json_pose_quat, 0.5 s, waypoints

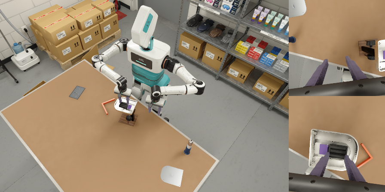R 428 16 216, 0 -1 -100, 25 -97 1, 53. L 400 287 255, 0 0 -100, 25 -97 0, 62. Base. Camera 1198 712 1615, -52 -33 -79, -54 84 0
{"right": {"position": [0.428, 0.016, 0.216], "rotation": [0.003, 0.992, 0.124, -0.002], "gripper": 0.053}, "left": {"position": [0.400, 0.287, 0.255], "rotation": [0.000, -0.992, -0.125, 0.000], "gripper": 0.062}, "base": [0.000, 0.000, 0.000]}

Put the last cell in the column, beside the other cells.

{"right": {"position": [0.428, 0.016, 0.212], "rotation": [0.002, 0.992, 0.124, -0.002], "gripper": 0.043}}
